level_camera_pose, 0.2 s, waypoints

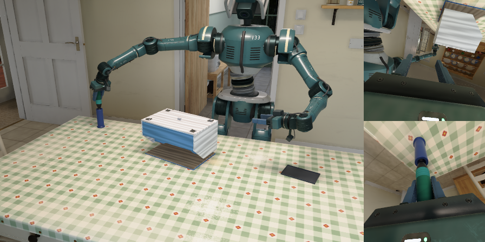R -498 577 1855, -34 90 28, -64 0 -77, 34. L 348 529 1384, -71 17 68, -69 0 -73, 60. Base. Camera 757, 0 36 93, 100 0 0
R375644714466590528436500423034 L587632596429517568431500427060 B500500500

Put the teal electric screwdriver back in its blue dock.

R375646713466590528436500423001 L587632596429517568431500428060
